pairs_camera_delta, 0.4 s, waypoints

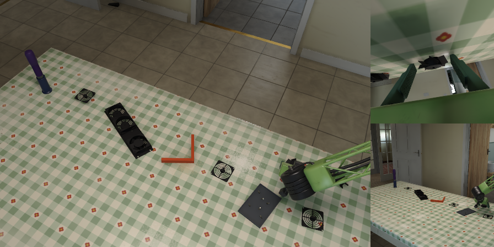R 430 175 1232, 28 -6 96, -92 -30 24, 81. Base. Camera 1084, 0 -63 -78

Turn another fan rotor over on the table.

position x=+0 y=+0 z=+0 grip=-52
